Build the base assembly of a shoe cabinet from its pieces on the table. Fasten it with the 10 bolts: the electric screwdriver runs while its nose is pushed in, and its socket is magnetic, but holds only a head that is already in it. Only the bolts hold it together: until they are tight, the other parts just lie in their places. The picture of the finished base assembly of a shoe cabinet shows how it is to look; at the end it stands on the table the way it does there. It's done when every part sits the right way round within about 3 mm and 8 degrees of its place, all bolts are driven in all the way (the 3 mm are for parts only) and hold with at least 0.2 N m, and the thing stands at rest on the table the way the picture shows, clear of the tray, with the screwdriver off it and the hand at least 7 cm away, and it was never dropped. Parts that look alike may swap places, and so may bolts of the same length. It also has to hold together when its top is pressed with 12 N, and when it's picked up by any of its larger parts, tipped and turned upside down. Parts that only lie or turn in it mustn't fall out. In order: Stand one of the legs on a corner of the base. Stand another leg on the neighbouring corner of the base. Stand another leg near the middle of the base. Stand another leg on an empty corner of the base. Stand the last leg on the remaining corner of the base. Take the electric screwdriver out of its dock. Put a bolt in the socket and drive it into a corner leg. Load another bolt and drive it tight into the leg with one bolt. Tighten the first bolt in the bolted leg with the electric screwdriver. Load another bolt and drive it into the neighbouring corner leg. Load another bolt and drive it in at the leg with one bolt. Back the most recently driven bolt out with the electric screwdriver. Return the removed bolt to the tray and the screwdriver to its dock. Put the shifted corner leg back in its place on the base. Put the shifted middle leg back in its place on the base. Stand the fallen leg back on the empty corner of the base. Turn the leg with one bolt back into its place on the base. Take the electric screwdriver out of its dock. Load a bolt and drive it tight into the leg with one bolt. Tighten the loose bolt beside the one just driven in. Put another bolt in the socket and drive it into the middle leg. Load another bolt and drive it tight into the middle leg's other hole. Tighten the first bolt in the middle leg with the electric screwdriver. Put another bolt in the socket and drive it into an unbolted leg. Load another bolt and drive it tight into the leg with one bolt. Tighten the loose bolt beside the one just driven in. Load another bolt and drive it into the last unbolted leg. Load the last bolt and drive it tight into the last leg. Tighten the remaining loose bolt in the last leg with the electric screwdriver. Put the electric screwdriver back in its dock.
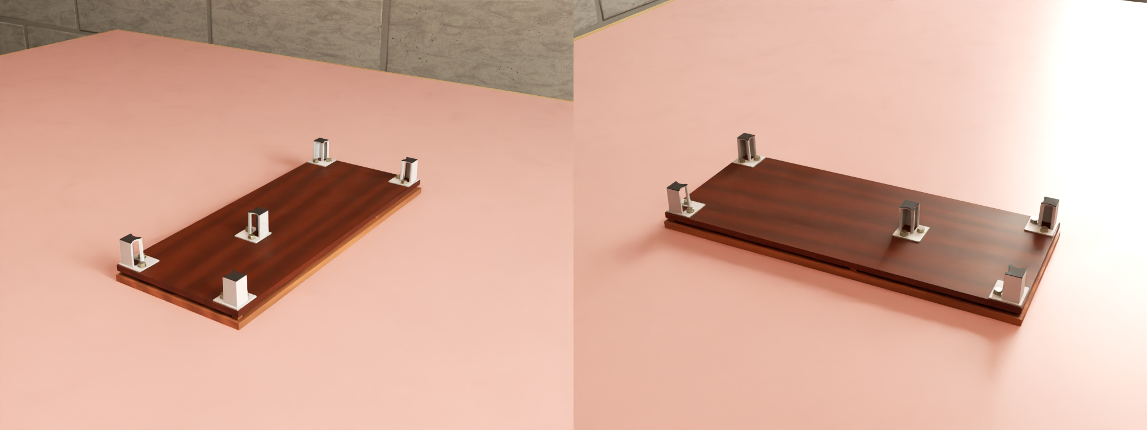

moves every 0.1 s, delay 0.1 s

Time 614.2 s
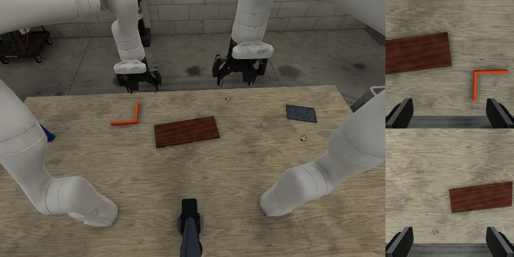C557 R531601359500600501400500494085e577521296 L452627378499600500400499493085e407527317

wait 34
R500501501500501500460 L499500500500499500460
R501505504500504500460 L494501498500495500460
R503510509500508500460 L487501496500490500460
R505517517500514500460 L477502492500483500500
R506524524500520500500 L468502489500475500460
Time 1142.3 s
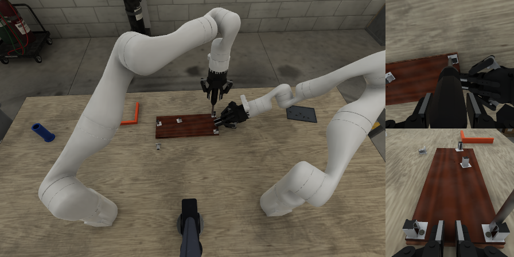C557 R529690386414550491489499599013e644593365 L523656398500600491600499492042e464569354

hold
hold
hold
hold
hold
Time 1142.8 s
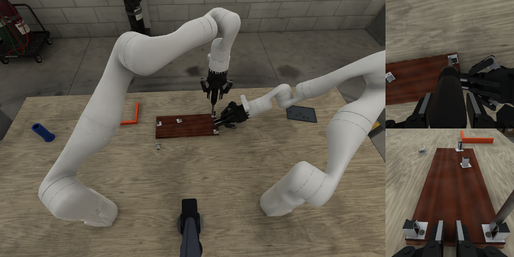C557 R529690386414550491489499599013e644593365 L523656398500600491600499492042e464569354

hold
hold
hold
hold
hold
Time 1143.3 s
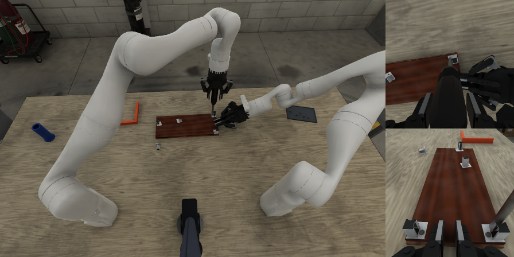C557 R529690386414550491489499599013e644593365 L523656398500600491600499492042e464569354

L500500501501500500500
L501500503502500499500
L501499505502500499500
L500499506502500499500
L499500506502500499500
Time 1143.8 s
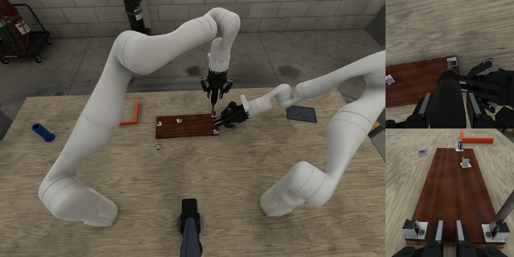C557 R529690386414550491489499599013e644593365 L523656399501600493600498492042e464568354

L499500505503500499500
L499500504
L500501502
hold
hold
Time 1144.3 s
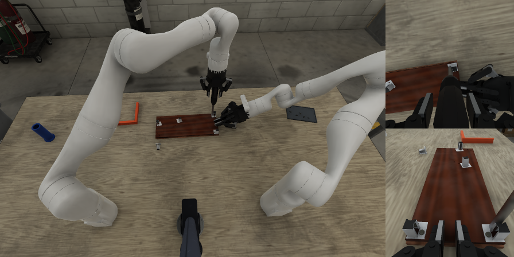C557 R529690386414550491489499599013e644593365 L523657402502600496600497492042e463567353

hold
L501500500500500500460
L501500500500500500460
L500501500500500500460
L500501500500500500460
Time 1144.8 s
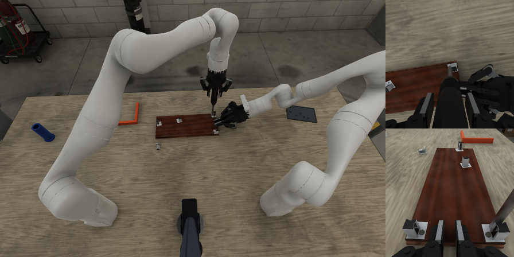C557 R529690386414550491489499599013e644593365 L523657402502600496600497492031e463567353

hold
hold
hold
hold
hold
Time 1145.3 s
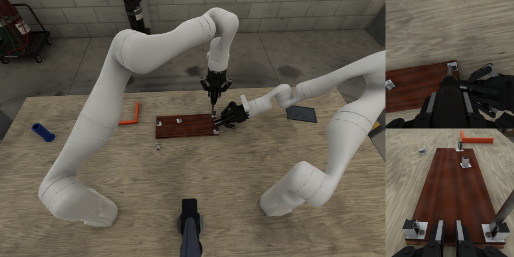C557 R529690386414550491489499599013e644593365 L523656401502600495600497492029e463567354

hold
hold
hold
hold
hold
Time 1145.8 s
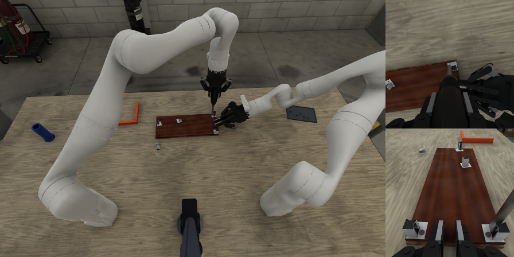C557 R529690386414550491489499599013e644593365 L523657401502600495600497492029e463567354

L500500501
L500500501502500500500
hold
hold
hold
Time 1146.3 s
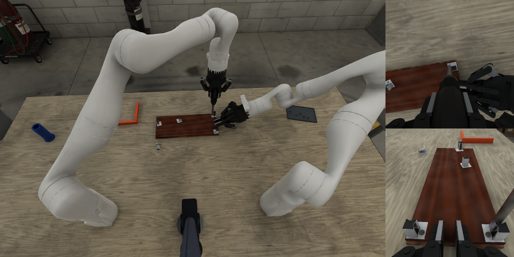C557 R529690386414550491489499599013e644593365 L523657401503600495600497492028e463567354

hold
hold
hold
hold
hold
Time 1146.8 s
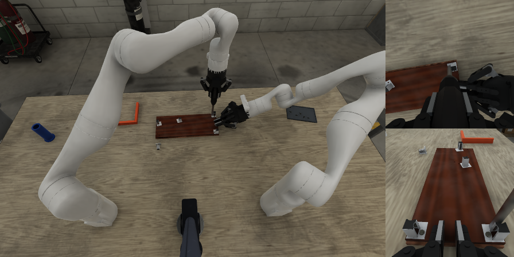C557 R528690386414550491489499599013e644593365 L523656401503600495600497492028e463567353

hold
hold
hold
hold
hold
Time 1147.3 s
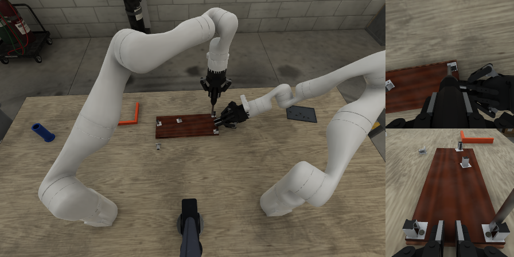C557 R528690386414550491489499599013e644593365 L523656401503600495600497492028e463567354

hold
hold
hold
hold
hold
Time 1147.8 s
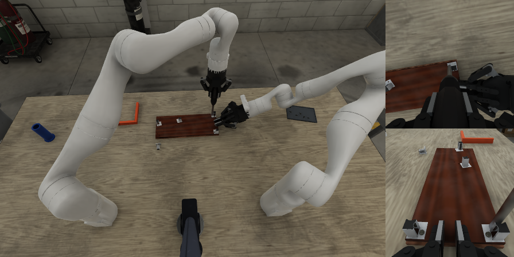C557 R528690386414550491489499599013e644593365 L523656401503600495600497492028e463567354

hold
hold
hold
L500500500
hold
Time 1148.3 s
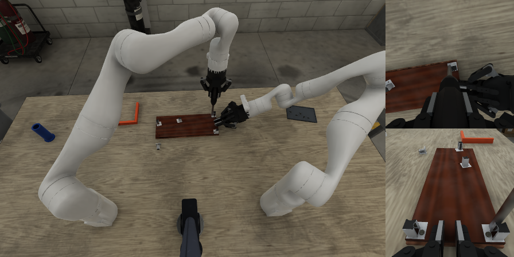C557 R528690386414550491489499599013e644593365 L523657401502600495600497492028e463567354

hold
hold
hold
hold
hold
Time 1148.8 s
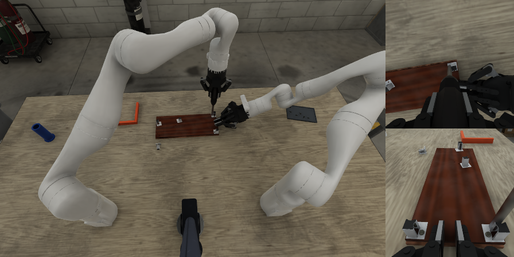C557 R528690386414550491489499599013e644593365 L523656401502600495600497492028e463567353

hold
hold
hold
hold
hold
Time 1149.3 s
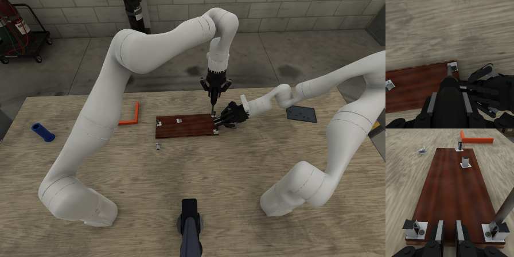C557 R528690386414550491489499599013e644593365 L523656401503600495600497492028e463567353

hold
hold
hold
hold
hold
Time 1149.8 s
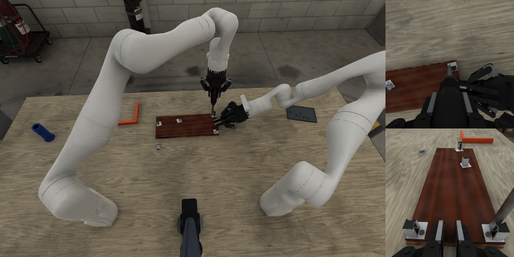C557 R528690386414550491489499599013e644593365 L523656401503600495600497492028e463567354

hold
hold
hold
hold
L500499500502500499500
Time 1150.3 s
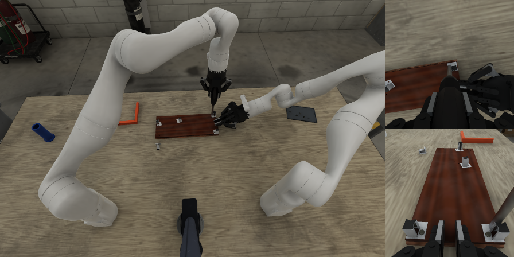C557 R528690386414550491489499599013e644593365 L523656401503600495600497492028e463567354

L499498498504500499500
L498497496505500498500
L496496497504500497500
L494497498502500496500
L491497499501500494500
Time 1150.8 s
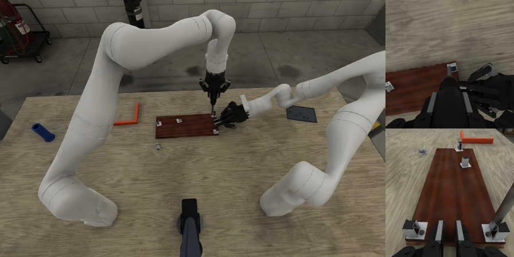C557 R528690386414550491489499599013e644593365 L522656400505600499599494491028e460562351

L490497499501500493500
L490498499501500493500
R502506501 L491498501500499492500
L493498504497499494500
L498497507496499496500
